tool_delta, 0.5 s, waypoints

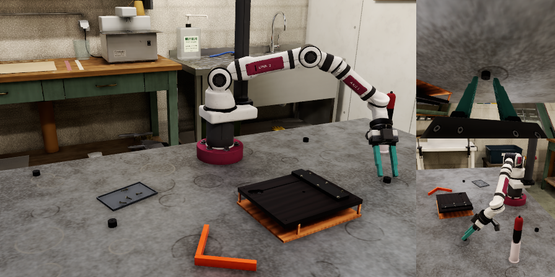R 562 509 1086, -2 78 -62, 100 0 -4, 35. Camera 537, 0 34 94, 100 0 0

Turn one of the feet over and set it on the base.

R509500510500493500475
